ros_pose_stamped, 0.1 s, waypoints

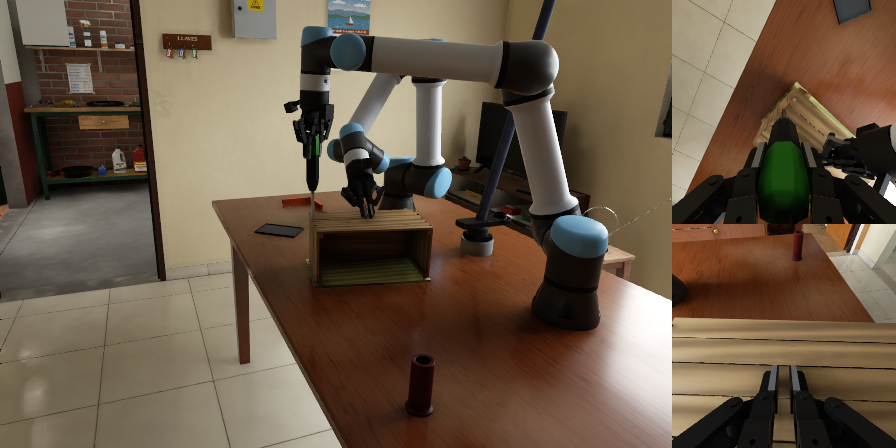R 404 23 182, 13 76 -64, 98 -17 0, 10. L 547 -27 349, 2 -3 -100, -87 -50 0, 33. Camera 963 1176 561, -36 -88 -31, -93 37 2
right_pose: {position: {x: 0.4044, y: 0.0233, z: 0.1817}, orientation: {x: -0.693, y: -0.582, z: -0.325, w: 0.272}}
right_gripper: {position: 0.0101}
left_pose: {position: {x: 0.5471, y: -0.0270, z: 0.3486}, orientation: {x: 0.866, y: -0.500, z: 0.018, w: 0.009}}
left_gripper: {position: 0.0331}

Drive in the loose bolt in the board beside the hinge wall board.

right_pose: {position: {x: 0.4044, y: 0.0232, z: 0.1797}, orientation: {x: -0.694, y: -0.584, z: -0.322, w: 0.271}}
left_pose: {position: {x: 0.5471, y: -0.0269, z: 0.3433}, orientation: {x: 0.863, y: -0.505, z: 0.018, w: 0.011}}
left_gripper: {position: 0.0247}
